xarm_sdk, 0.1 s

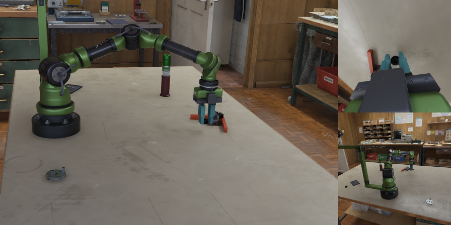R 531 -107 48, 0 0 -100, -100 -1 0, 25. Camera -49 -1558 633, 27 90 -34, 96 -27 5
arm.set_servo_cartesian([530.6, -107.4, 47.6, -179.8, 0.2, -89.3])
arm.set_gripper_position(224)

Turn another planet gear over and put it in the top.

arm.set_servo_cartesian([544.2, -89.1, 57.6, -179.8, 0.2, -105.3])
arm.set_gripper_position(10)
